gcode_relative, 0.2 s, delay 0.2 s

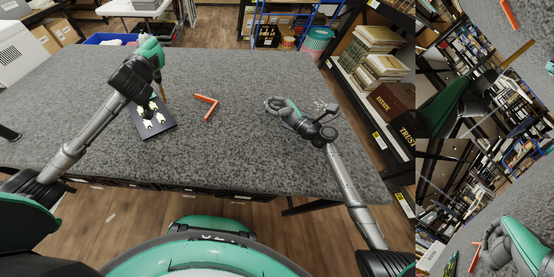R 564 -151 124, 17 98 -7, 98 -18 -2, 0, tips 18 40 106, 19 53 108, 7 45 63, -10 43 56, -22 42 51. L 569 264 292, 66 75 -5, -74 66 12, 0, tips 35 -64 103, 21 -39 66, 5 -38 66, -9 -34 62, -22 -32 59. Base. Camera 137 8 508, 55 7 -83, 10 -99 -1

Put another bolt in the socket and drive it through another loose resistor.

T1 G91 G1 X-4.3 Y27.1 Z7.4 A4.6 B-1.2 C2.7 S0.1
T2 G91 G1 X13.3 Y-38.4 Z16.2 A0.0 B-0.2 C-6.7 S0.0
T2 M100 (middle) 0.5 0.9 0.1
